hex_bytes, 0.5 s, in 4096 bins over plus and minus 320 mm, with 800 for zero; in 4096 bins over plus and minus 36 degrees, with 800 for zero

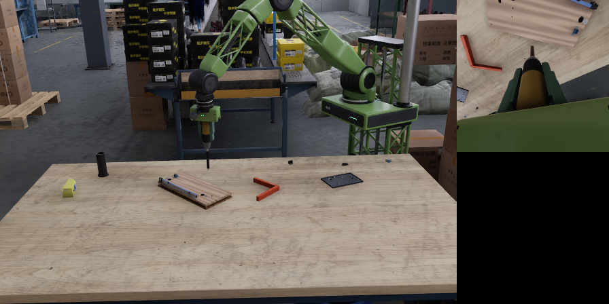R -108 636 1767, 1 100 6, -95 -1 31, 34. Base. Camera 845, -1 37 93, 100 3 0

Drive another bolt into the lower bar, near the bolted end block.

800800800800800800C70AF96AA849
